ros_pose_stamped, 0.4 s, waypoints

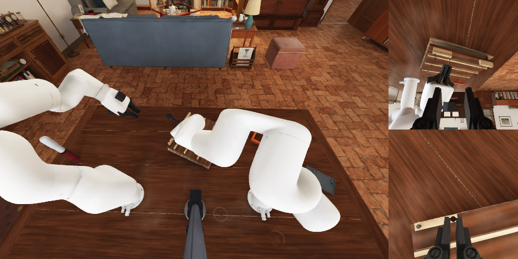R 386 122 115, 36 46 -81, 79 -61 1, 7. L 414 328 250, 0 -64 -77, 100 0 0, 30. Camera -87 2 799, 59 2 -81, 3 -100 0
right_pose: {position: {x: 0.3857, y: 0.1223, z: 0.1148}, orientation: {x: -0.852, y: -0.422, z: -0.278, w: 0.132}}
right_gripper: {position: 0.0067}
left_pose: {position: {x: 0.4142, y: 0.3280, z: 0.2501}, orientation: {x: 0.664, y: 0.665, z: -0.242, w: 0.240}}
left_gripper: {position: 0.0296}

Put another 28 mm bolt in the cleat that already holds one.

right_pose: {position: {x: 0.3853, y: 0.1224, z: 0.1112}, orientation: {x: -0.852, y: -0.423, z: -0.278, w: 0.132}}
right_gripper: {position: 0.0077}
